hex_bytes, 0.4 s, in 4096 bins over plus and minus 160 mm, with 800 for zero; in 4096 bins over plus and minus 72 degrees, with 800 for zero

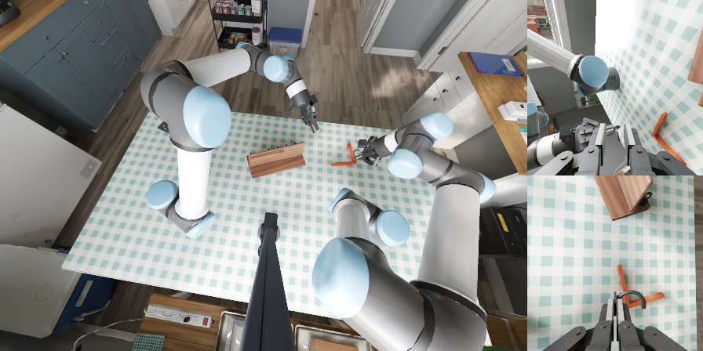R 420 644 394, -19 95 24, 13 -21 97, 3. L 215 589 504, 47 48 -74, -10 86 50, 22. Camera 842, 0 91 42, 100 0 0

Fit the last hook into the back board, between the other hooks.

C488B975A7657DC616FFF77D7A48ED8577EF778BDF
